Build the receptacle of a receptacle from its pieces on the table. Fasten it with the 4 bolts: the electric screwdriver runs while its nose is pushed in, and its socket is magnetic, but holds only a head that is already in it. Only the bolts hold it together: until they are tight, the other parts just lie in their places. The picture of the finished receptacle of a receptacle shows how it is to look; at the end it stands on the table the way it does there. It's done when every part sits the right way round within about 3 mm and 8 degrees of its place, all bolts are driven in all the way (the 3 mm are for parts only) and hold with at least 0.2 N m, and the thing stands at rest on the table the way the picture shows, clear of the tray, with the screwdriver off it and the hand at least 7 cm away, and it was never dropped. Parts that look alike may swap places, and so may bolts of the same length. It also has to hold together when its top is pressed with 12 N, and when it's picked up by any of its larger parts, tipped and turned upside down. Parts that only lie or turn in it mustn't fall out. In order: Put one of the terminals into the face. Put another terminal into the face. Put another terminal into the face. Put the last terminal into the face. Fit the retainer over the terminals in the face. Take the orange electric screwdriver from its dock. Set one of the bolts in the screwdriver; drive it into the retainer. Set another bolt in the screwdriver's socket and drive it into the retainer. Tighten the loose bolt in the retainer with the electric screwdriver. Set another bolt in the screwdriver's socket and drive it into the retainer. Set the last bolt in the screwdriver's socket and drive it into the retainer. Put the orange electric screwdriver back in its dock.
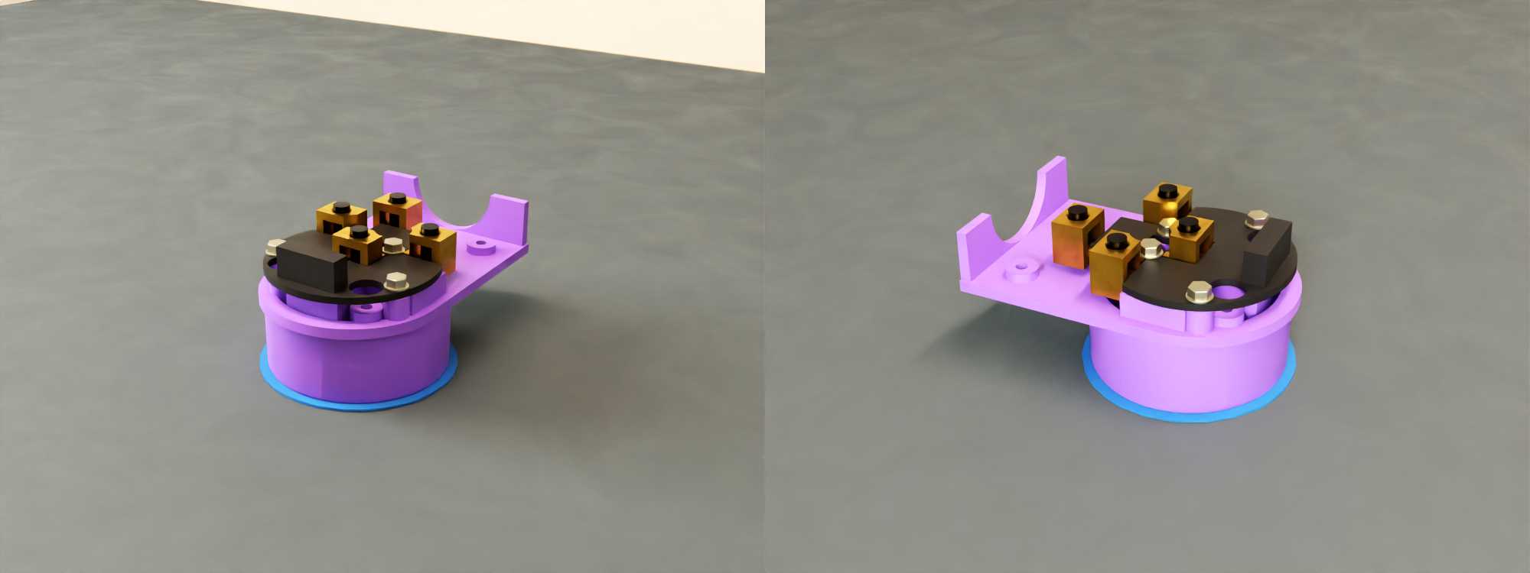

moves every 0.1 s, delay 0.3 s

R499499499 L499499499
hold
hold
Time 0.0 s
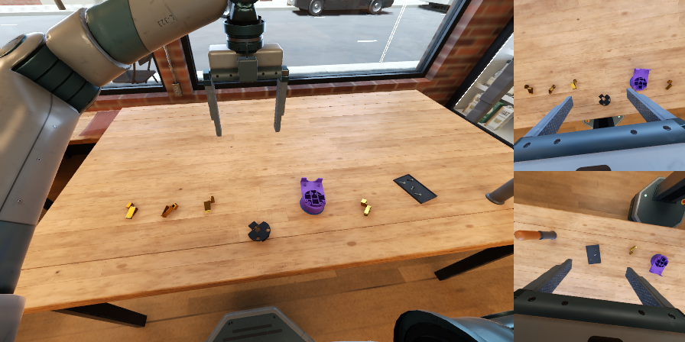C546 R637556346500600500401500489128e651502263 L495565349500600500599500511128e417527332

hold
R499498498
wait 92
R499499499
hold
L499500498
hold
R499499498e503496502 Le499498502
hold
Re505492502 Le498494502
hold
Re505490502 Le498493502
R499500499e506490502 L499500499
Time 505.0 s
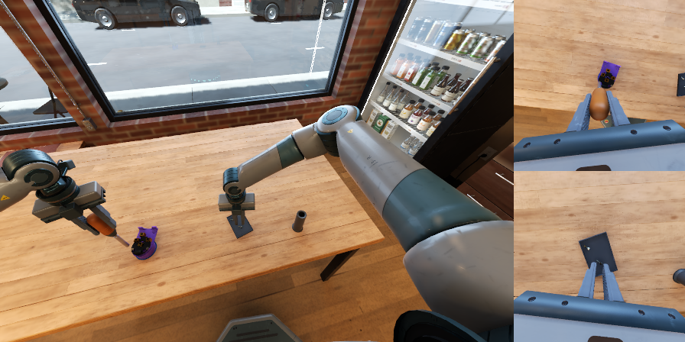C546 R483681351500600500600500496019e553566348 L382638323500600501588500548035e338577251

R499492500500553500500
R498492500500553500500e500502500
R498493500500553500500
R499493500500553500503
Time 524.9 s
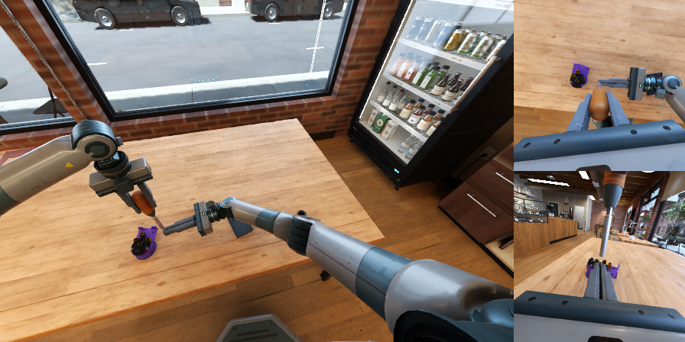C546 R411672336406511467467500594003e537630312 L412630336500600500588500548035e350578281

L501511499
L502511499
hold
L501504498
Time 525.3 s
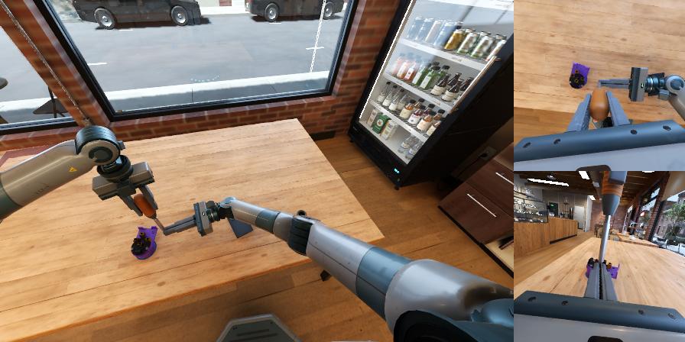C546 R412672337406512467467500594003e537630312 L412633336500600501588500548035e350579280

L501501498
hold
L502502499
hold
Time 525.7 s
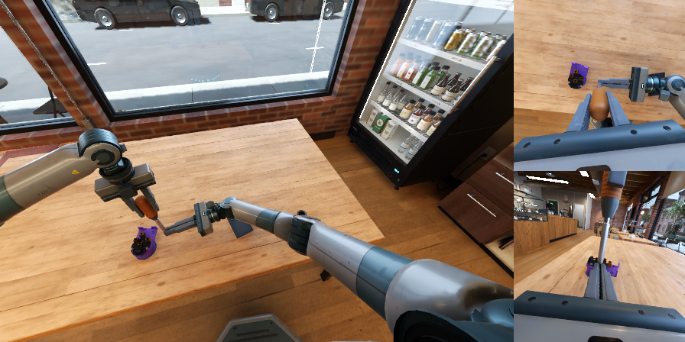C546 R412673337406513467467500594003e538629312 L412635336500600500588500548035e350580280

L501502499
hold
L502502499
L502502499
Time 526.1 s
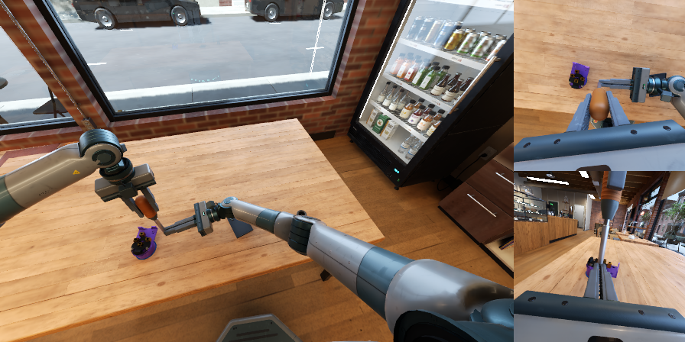C546 R412672337406512467467500594003e538630312 L412635336500600500588500548035e351580280

hold
R500496498
L502502499
hold
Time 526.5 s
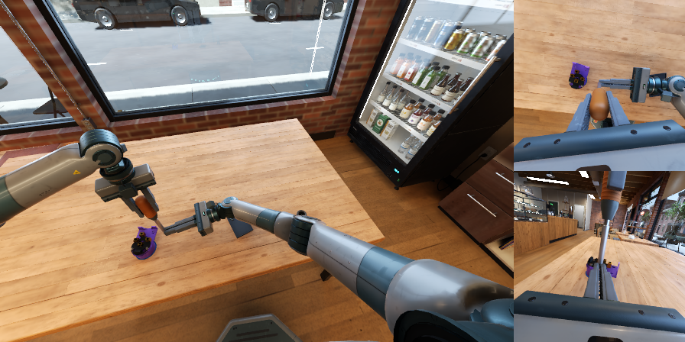C546 R412672337406512467467500594003e538630312 L412635336500600500588500548035e351580280

hold
L502502499
hold
hold
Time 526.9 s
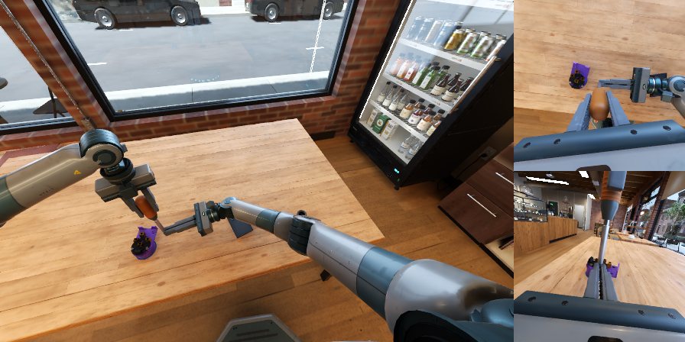C546 R412672337406512467467500594003e538630312 L412635336499600500588501548035e351580280

R501496498500500501515
R501496498500500501514
hold
hold
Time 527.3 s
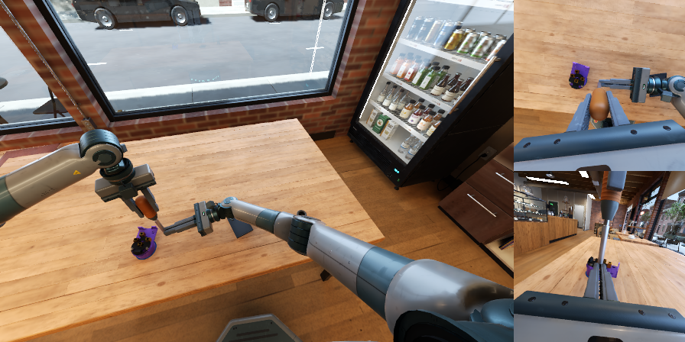C546 R412672337406512467467500594004e538630312 L412635336499600500588501548035e351580280

hold
L501496499
L501495499
L502493499
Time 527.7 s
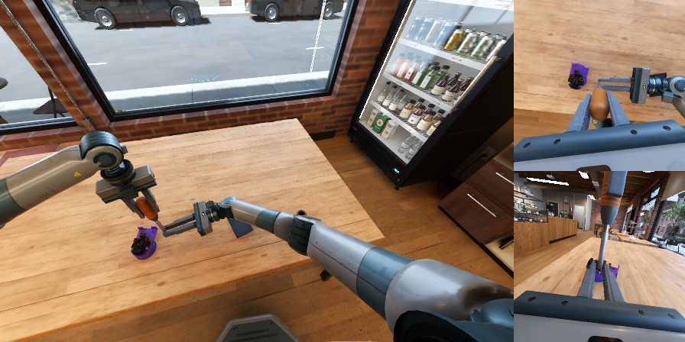C546 R411671336406512467467500594018e538630312 L412636336500600501588500548035e350581280

L501491499
R501499499 L500487499
R498499499 L498485498
R492499497500502500500 L490488497
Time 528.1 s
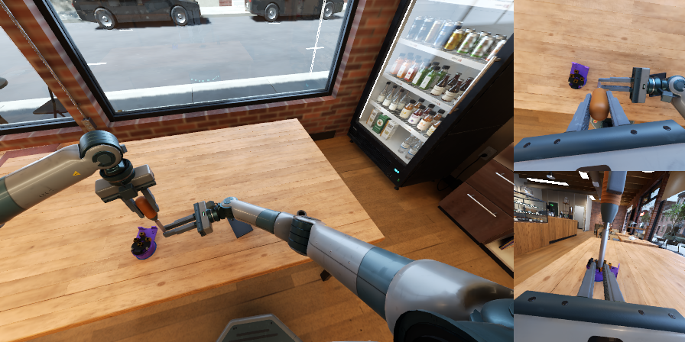C546 R411672336406511467467500594018e538630312 L412636336500600501588500548035e350581280

R486498494500505499500 L481493494
R479498491500507498500 L470499492
R474498489501509497500 L464502490
R472499489501510497500 L460504489
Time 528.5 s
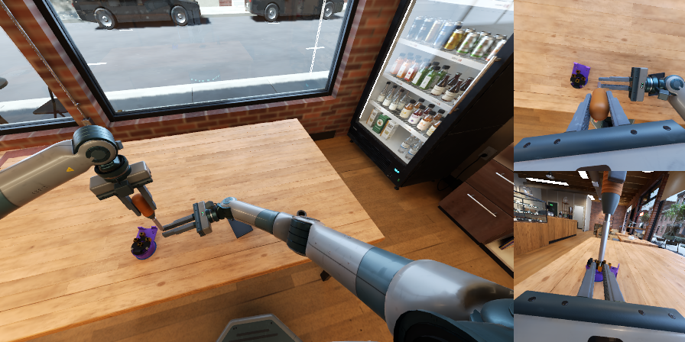C546 R410672336406512468468500595018e537630311 L411632336500600501588500548035e350579279

R471499488501510497500 L460505490
R472499488501510497500 L461507490
R474500489501510498500e488502492 L466508491
R480502491501508498500 L474511493
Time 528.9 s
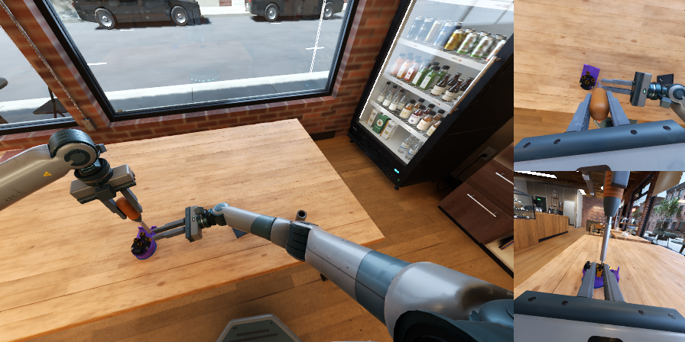C546 R402672333404515477477500597018e536632309 L399633333500600501588499548035e345576271

R486505494501505499500 L484513496
R493505496 L493514497
R498505498 L499511498
R500502499500501500500 L501506498
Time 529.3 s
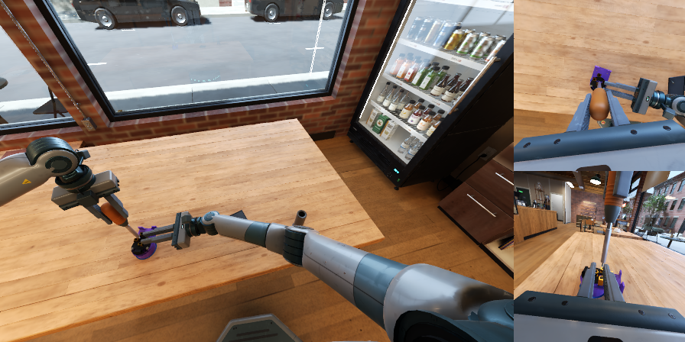C546 R393673331402517487487500599018e533633306 L388637331500600500588500548035e341574262

L501502499
R501499499
hold
hold
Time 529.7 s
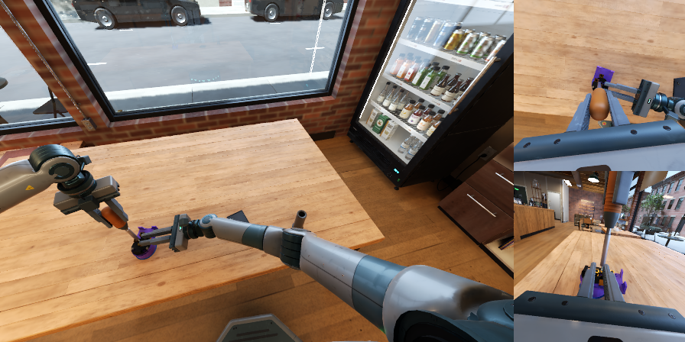C546 R392675330402518489489500599018e531634304 L387641331500600500588500548035e340575260

hold
hold
hold
hold
hold
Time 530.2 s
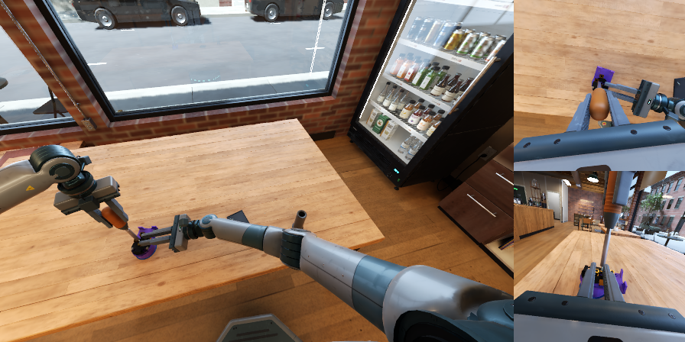C546 R392675330402518489489500599018e531634304 L387642331500600500588500548035e340575260

hold
hold
hold
hold
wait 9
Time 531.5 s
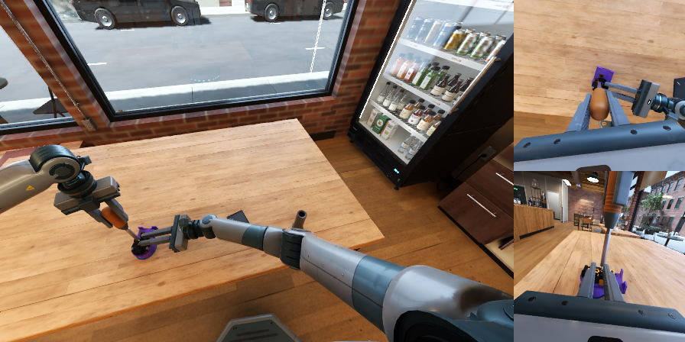C546 R392675330402518489489500599018e531634304 L387642331500600501588500548035e340575260

hold
hold
hold
hold
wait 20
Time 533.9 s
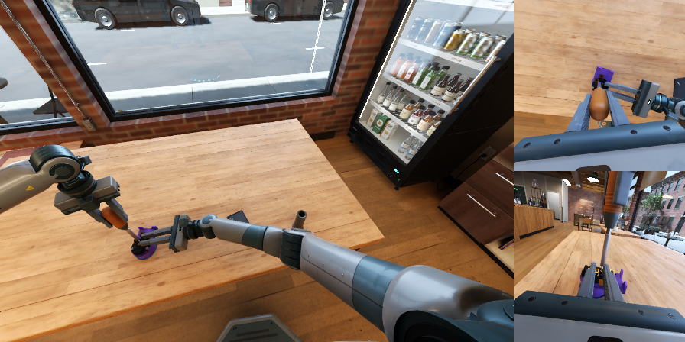C546 R392675330402518489489500599018e531634304 L387642331500600501588500548035e340575260

hold
hold
hold
hold
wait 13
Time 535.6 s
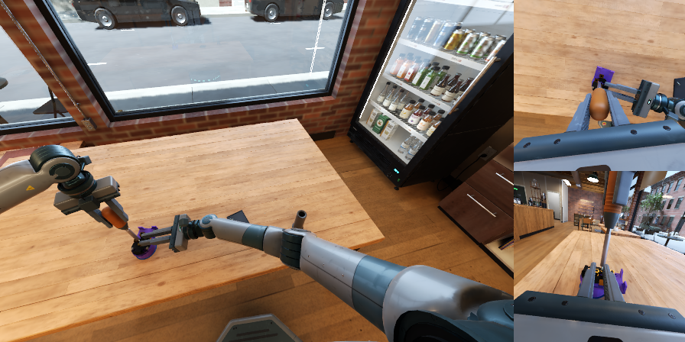C546 R392675330402518489489500599018e531634304 L387642331500600501588500548035e340575260

hold
hold
hold
hold
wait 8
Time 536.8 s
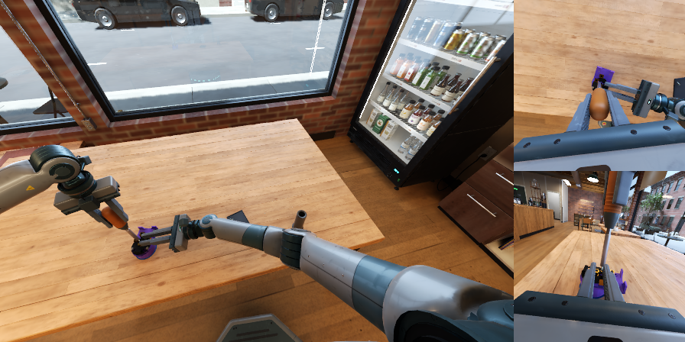C546 R392675330402518489489500599018e531634304 L387642331500600501588500548035e340575260

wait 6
L502499498
L502500498
L502501498
L501501498
L501501498
hold
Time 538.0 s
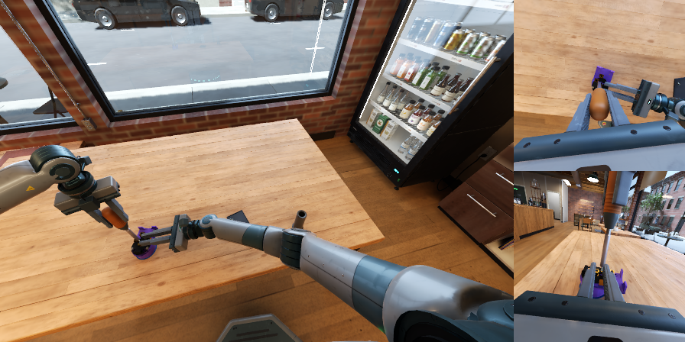C546 R392675330402518489489500599018e531634304 L387642331500600501588500548035e340575260

L501500499
L501500499
hold
L501500499
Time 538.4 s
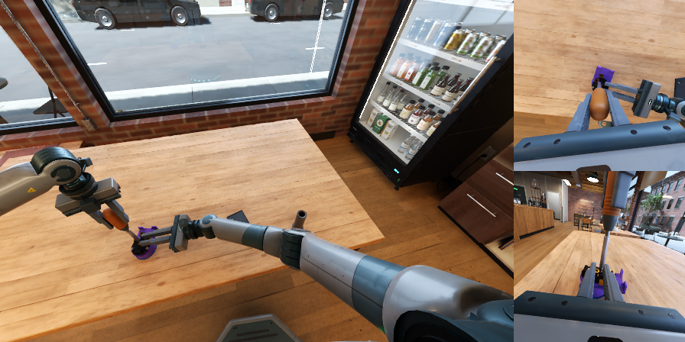C546 R392675330402518489489500599018e531634304 L387643330500600501588500548035e340575259

hold
hold
L502499499
L502499498
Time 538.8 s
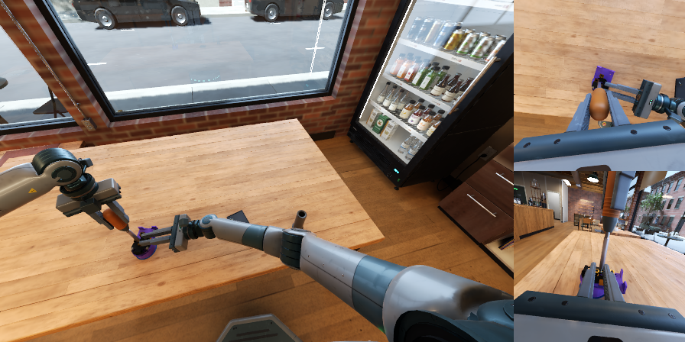C546 R392675330402518489489500599018e531634304 L387643330500600501588500548035e340575259

L502500498
hold
L501500499
hold
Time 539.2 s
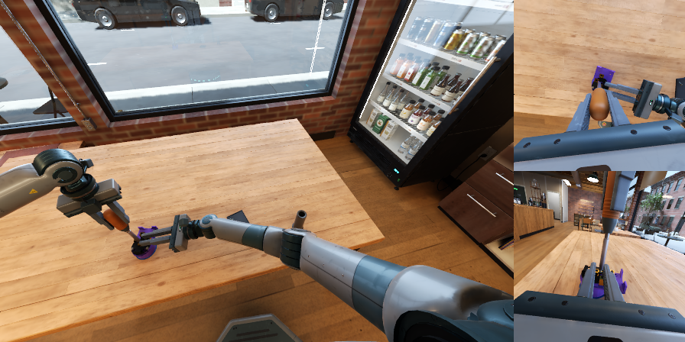C546 R392675330402518489489500599018e531634304 L387644330500600501588500548035e340576259

L501500499
hold
L501500499
hold
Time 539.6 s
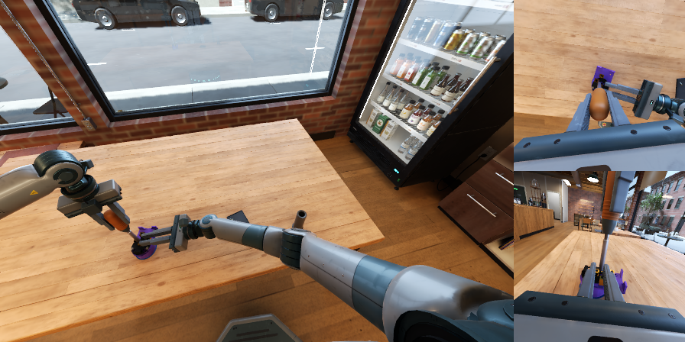C546 R392675330402518489489500599018e531634304 L387645330500600501588500548035e340576259

L501499499
L501499499
L501500498
L501501498
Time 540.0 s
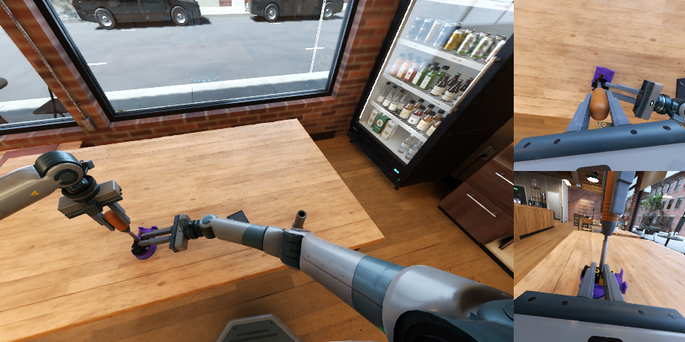C546 R392675330402518489489500599018e531634304 L387645330500600501588500548035e340576259

L501498499
hold
hold
hold
hold
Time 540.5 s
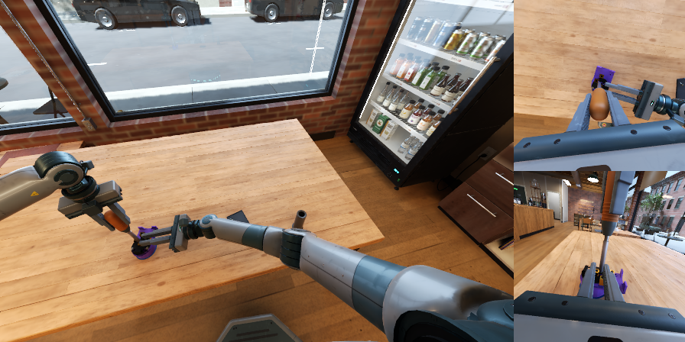C546 R392675330402518489489500599018e531634304 L387645330500600501588499548035e340576259

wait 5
L501499498
L501501498
L501502498
L501503499
L501503499
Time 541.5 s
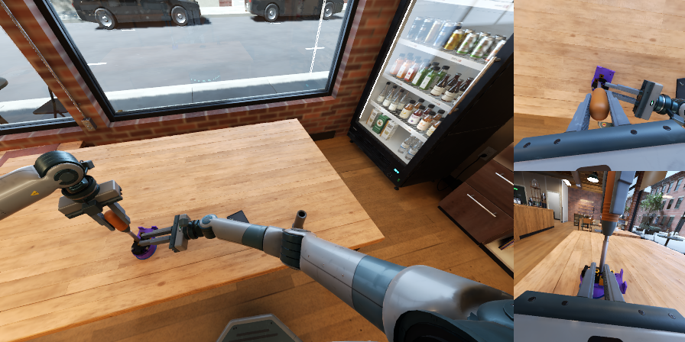C546 R392675330402518489489500599018e531634304 L387645330500600501588500548035e340576259

L501503499
hold
L501503498
hold
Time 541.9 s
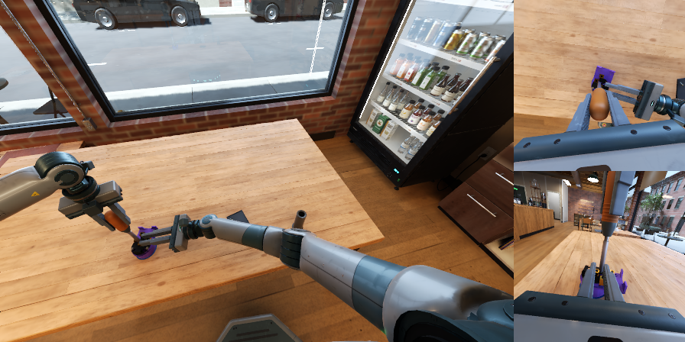C546 R392675330402518489489499599018e531634304 L386646331500600501588500548035e340576259

hold
hold
L501503499
hold
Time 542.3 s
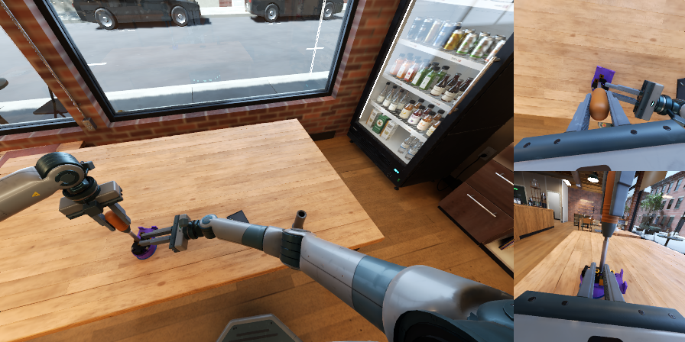C546 R392675330402518489489500599018e531634304 L386646331500600501588499548035e340576259

hold
hold
L501503499
hold
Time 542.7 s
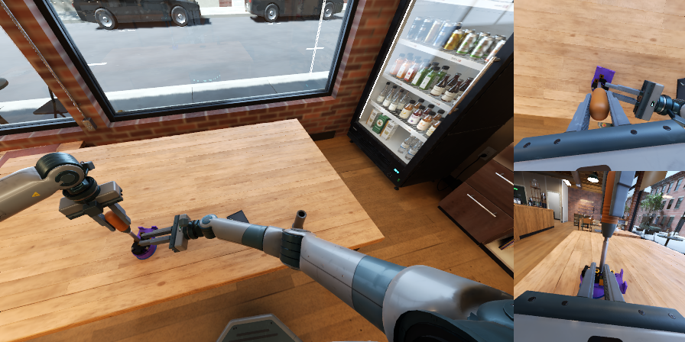C546 R391675330402518489489500599018e531634304 L386646331500600501588499548035e340576259

L501503498
hold
hold
L501503498
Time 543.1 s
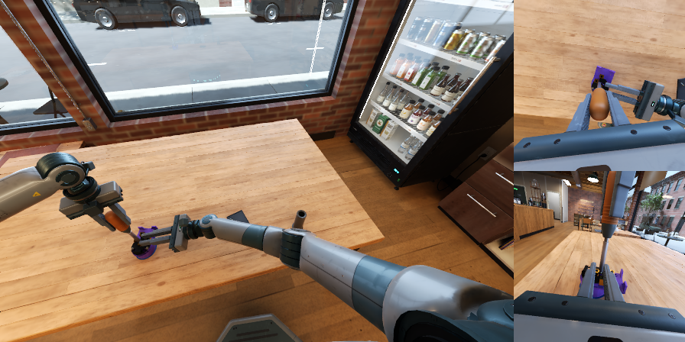C546 R391675330402518489489500599018e531634304 L386647331500600501588499548035e340577259

hold
L501503499
L501503499
hold
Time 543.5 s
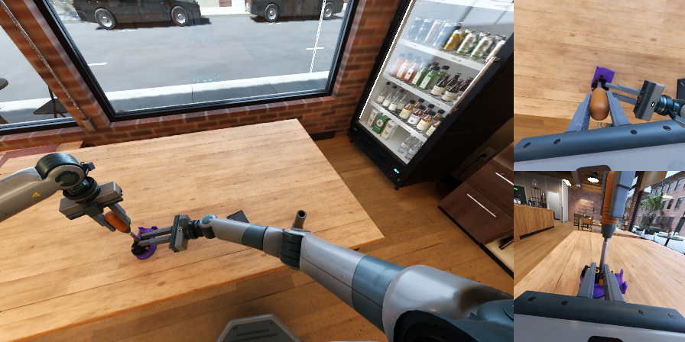C546 R391675330402518489489500599018e531634304 L386647331500600501588499548035e340577259

L501503498
hold
L501503498
hold
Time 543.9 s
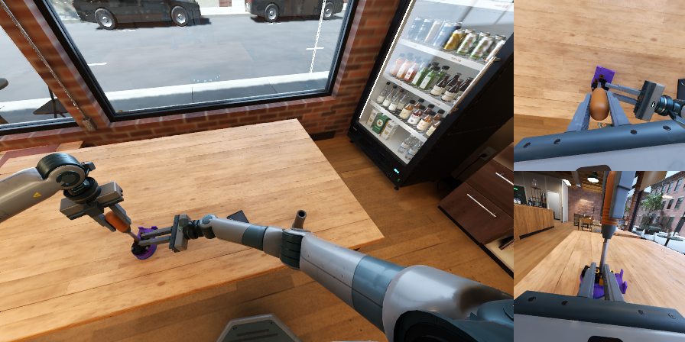C546 R391675330402518489489500599018e531634304 L386647331500600501588499548035e340577259

hold
L501503499
hold
L501503498
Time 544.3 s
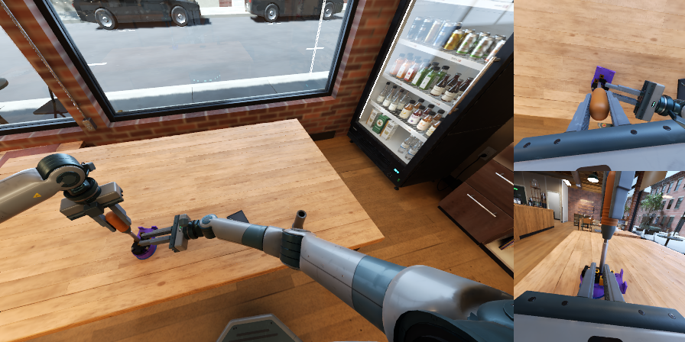C546 R391675330402518489489500599018e531634304 L386647331500600501588499548035e340577259

L501503498
hold
hold
L501503498
